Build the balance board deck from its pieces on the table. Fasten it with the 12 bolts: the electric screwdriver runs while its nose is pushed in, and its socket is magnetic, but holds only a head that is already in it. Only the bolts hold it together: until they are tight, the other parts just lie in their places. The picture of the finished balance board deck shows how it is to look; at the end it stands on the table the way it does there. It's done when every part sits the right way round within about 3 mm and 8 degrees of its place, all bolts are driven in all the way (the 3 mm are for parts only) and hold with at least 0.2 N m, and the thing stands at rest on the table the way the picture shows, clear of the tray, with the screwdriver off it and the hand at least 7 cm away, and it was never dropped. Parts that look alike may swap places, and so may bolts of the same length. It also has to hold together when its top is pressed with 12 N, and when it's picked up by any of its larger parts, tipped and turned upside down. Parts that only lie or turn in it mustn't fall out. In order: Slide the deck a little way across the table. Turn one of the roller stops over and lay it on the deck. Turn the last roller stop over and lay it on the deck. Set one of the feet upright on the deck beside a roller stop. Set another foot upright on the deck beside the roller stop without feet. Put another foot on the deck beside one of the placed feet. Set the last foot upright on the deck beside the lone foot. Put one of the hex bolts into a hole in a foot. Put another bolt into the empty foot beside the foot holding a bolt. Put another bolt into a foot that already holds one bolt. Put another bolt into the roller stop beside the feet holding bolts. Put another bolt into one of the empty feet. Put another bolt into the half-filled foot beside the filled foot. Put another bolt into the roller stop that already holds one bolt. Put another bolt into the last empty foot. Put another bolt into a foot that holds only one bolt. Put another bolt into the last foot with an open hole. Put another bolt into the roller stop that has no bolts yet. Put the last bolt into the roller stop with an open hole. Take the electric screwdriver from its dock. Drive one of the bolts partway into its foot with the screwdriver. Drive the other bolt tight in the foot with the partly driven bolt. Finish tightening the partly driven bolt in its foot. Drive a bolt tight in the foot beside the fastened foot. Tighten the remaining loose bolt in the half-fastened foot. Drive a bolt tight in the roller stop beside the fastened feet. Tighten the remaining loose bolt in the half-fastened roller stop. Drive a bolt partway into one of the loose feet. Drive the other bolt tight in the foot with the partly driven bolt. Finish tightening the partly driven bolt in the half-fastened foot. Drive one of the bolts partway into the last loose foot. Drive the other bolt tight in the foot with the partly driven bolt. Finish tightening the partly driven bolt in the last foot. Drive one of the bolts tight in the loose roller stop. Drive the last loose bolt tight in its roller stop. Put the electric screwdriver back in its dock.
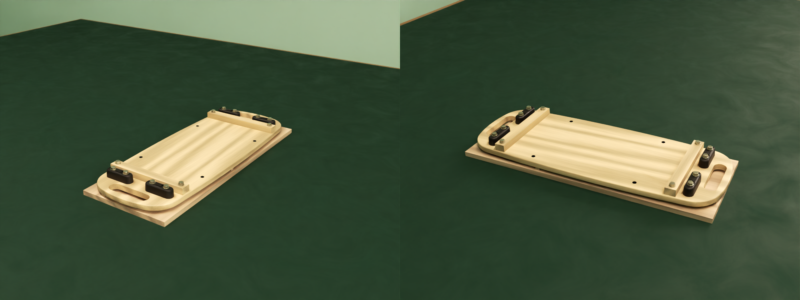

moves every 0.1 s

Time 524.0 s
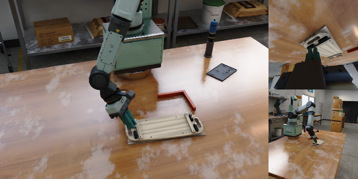C537 R501682438549586484536497593006e503559473

R500502500
hold
hold
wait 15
R499501500
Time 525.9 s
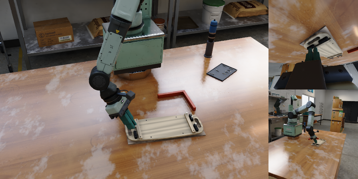C537 R502682438549586484536497593006e503559472

R499503499
R499505499
R499506499
R499504500499501500500
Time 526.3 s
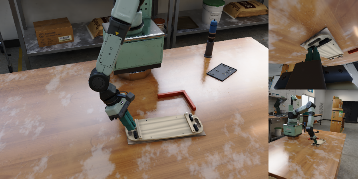C537 R501684438549586484536497593006e502561472

R499502500
hold
hold
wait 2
R500501500
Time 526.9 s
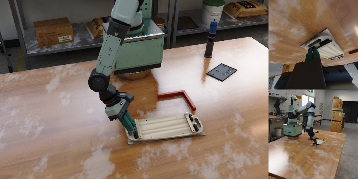C537 R501684438549586483537498593006e502561472

hold
R500502500
hold
R500502500
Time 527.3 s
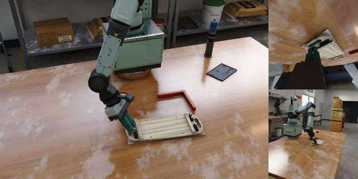C537 R501685438549586483537498593006e502562471

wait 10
R500501500
hold
R500502500
hold
hold
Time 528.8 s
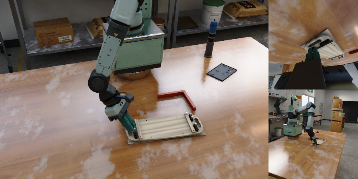C537 R501685438549586483536498593006e502562471

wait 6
Re473493502
R500500500
R500499500
R502498501
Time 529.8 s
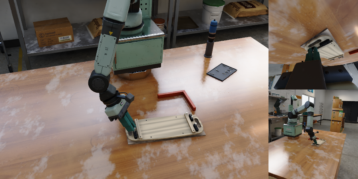C537 R501685438549586483537498593006e495559472

hold
hold
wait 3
R500499499
hold
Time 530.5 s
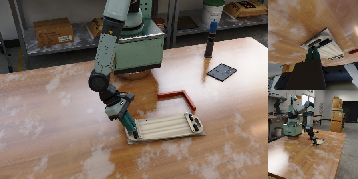C537 R501684438549586483536498593006e495559472

R500499499
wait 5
R500501500
R500502500
R500502500
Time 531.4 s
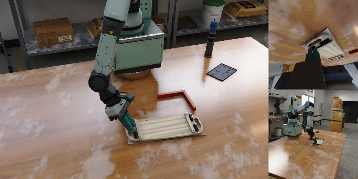C537 R501684438549586483537498593006e495559472

R499502500
hold
R500502500
hold
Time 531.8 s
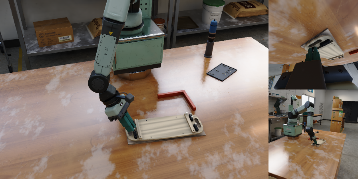C537 R501685438549586483537498593006e495560472

hold
hold
hold
hold
hold
hold
hold
R500502500
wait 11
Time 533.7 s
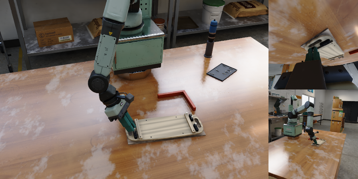C537 R501685438549585483536498593006e495560472

R500501500e481497502
R500499500
R498496500500500500500
R500497501
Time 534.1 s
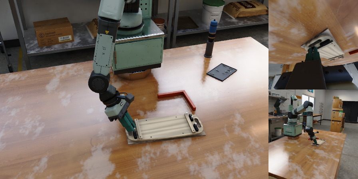C537 R501685438549586483536498593006e490558473

hold
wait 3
R501500500
R502499501
hold
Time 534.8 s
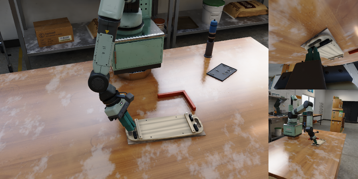C537 R501684438549586483536498593006e490558473

R501499501
hold
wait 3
R500501500
R500502500
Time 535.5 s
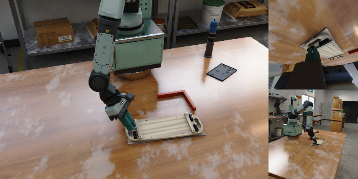C537 R501684438549586483536498593006e490558473

R500502500
R500502500
R500502500
R500502500
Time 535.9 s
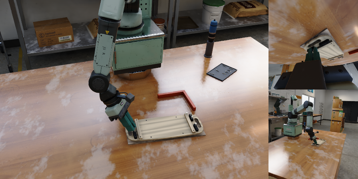C537 R501685438549586483536498593006e490558473

R500502500
hold
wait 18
Re487500501
hold
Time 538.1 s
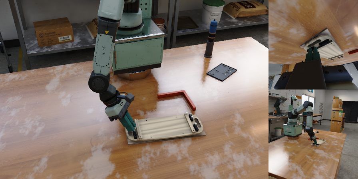C537 R501685438549585483536497593006e488558473

R499500500
hold
R500499500
hold
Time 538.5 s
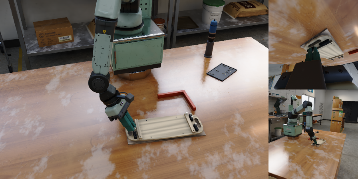C537 R501685438549586483536497593006e486558473

hold
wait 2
R500499499
R499498499
R499498499
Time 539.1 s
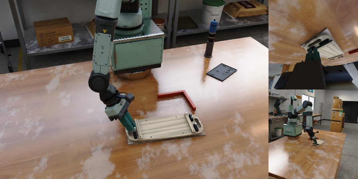C537 R501684438549586483536497593006e487557473

hold
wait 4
R500501500
R500502500
R500502500
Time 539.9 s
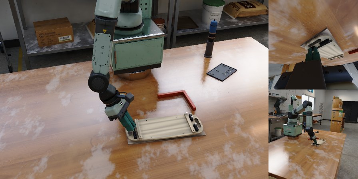C537 R501684438549586483536498593006e487558473

R500502500
hold
R500502500
R500502500
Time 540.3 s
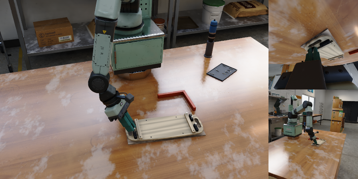C537 R501685438549586483536498593006e486558473

R500502500
R500502500
hold
R500502500
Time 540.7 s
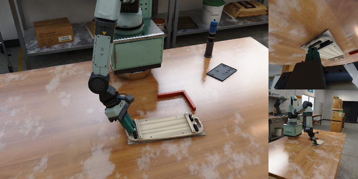C537 R501686438549586483536498593006e486559473

hold
R500502500
R500502500
R500502500
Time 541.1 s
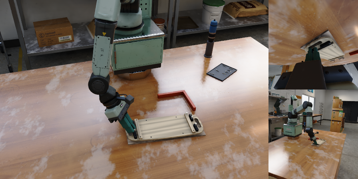C537 R501686438549586483536498593006e486559472

R500502500
hold
R500502500
hold
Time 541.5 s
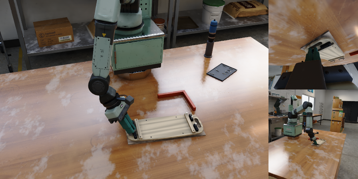C537 R501687438549586483536498593006e486560472

R500502500
hold
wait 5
Re491500501
hold
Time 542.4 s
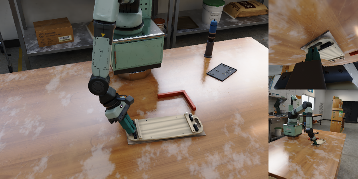C537 R501687438549585483536498593006e485560472

hold
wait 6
R501502501
R502502501
hold
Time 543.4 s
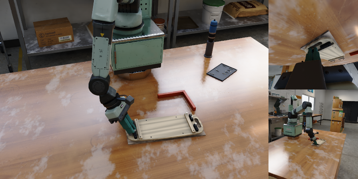C537 R501687438549585483536498593006e483560473

R501502501
hold
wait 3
R500501501
R500500501500500500511
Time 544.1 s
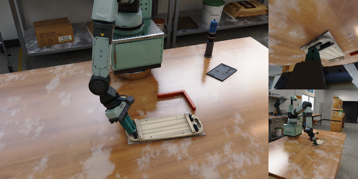C537 R501687438549585483536498593006e483560473

hold
hold
hold
hold
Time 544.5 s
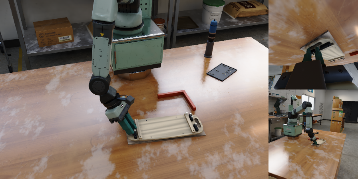C537 R501687438549585483537498593017e483560473

hold
hold
hold
hold
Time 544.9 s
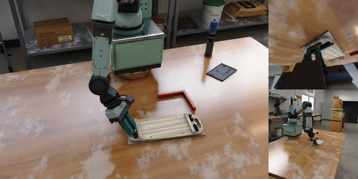C537 R501687438549585483536498593017e483560473

hold
hold
hold
hold
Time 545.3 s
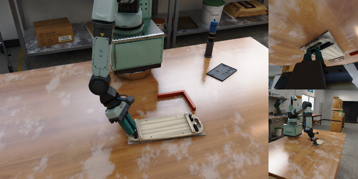C537 R501687438549585483536498593017e483560473

hold
hold
hold
hold
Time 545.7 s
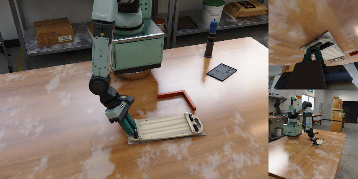C537 R501687438549585483536498593017e483560473

hold
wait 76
R500499500
R500496500
R502492502501500501500
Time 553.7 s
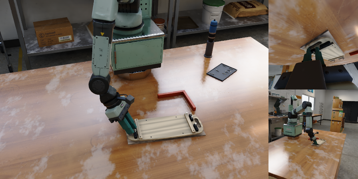C537 R501686438549585483537498593017e484559473

R505488505501500502500
R510485511501501504494
R516483517502502506500
R524483524503502509500
